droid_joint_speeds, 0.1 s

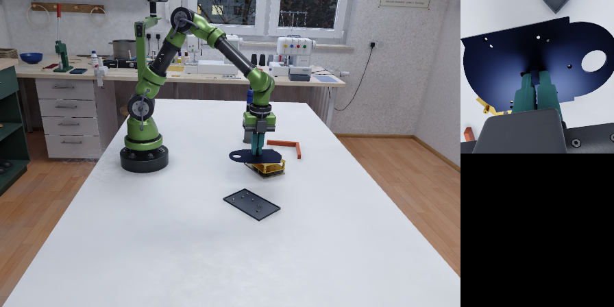R joints -5 24 -30 104 -3 65 37, 383 -132 115, -1 1 -100, -100 -8 1, 8. Camera 222 -1189 571, 7 91 -41, 100 -5 4

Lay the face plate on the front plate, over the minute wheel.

[-0.18, 0.19, 0.32, -0.23, -0.07, -0.01, -0.36, 1.00]
